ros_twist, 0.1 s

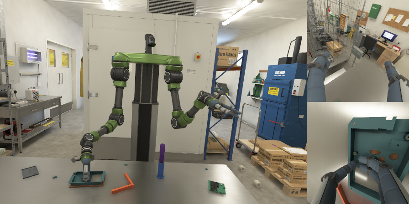R 569 -327 794, 38 11 -92, -88 -26 -39, 5, tips 0 -12 145, 12 10 147, -12 11 147. L 637 464 1252, 75 60 -29, 66 -73 19, 126, tips 0 75 146, 12 -74 147, -12 -74 147. Base. Camera 1473 0 1433, -98 5 -17, 4 100 6

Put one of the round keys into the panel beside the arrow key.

right_twist: {linear: {x: -0.001, y: 0.000, z: 0.031}, angular: {x: 0.00, y: 0.00, z: 0.00}}
right_gripper: {position: 0.014}
right_thumb: {thumb_x: 0.000, thumb_y: -0.053, thumb_z: 0.000}
right_index: {index_x: 0.000, index_y: 0.044, index_z: 0.001}
right_middle: {middle_x: 0.000, middle_y: 0.033, middle_z: 0.007}
left_twist: {linear: {x: 0.000, y: 0.000, z: 0.000}, angular: {x: 0.00, y: 0.00, z: 0.00}}
left_gripper: {position: 0.126}
left_thumb: {thumb_x: 0.000, thumb_y: 0.000, thumb_z: 0.000}
left_index: {index_x: 0.000, index_y: 0.000, index_z: 0.000}
left_middle: {middle_x: 0.000, middle_y: 0.000, middle_z: 0.000}
cmd_vel: {linear: {x: 0.000, y: 0.000}, angular: {z: 0.00}}
